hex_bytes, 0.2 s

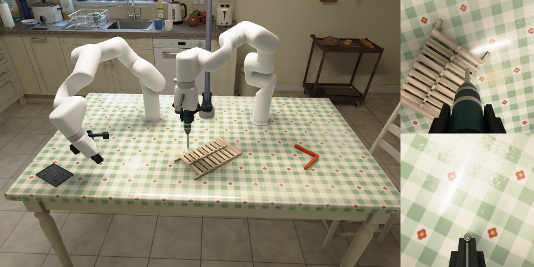R -459 794 955, 33 93 15, 41 0 -91, 2. L -55 630 1049, 1 100 0, -95 1 30, 34. Camera 891, 0 57 82, 100 -1 0

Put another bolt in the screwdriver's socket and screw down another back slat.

9E887E8CD8059117F5FFF800800800800800800FEF
